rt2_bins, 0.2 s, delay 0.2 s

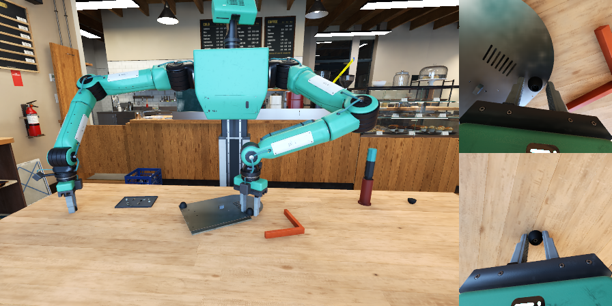R 408 -612 12, 0 0 -100, -87 -50 0, 27. L 424 88 39, 0 0 -100, 51 86 0, 42. Base. Camera 1146 82 431, -97 -9 -24, -9 100 -1

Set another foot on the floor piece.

0 128 128 134 128 128 128 220 128 128 138 128 128 128 157 128 128 128
